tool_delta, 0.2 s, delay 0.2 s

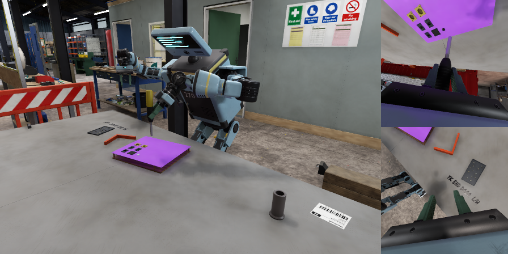R -440 229 1585, 10 92 -37, -97 0 -26, 44. L -184 290 1023, -65 71 -27, 38 0 -93, 30. Base. Camera 523, 0 32 95, 100 0 0

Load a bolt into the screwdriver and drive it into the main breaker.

R500500500 L500500500500500500470 B504453500
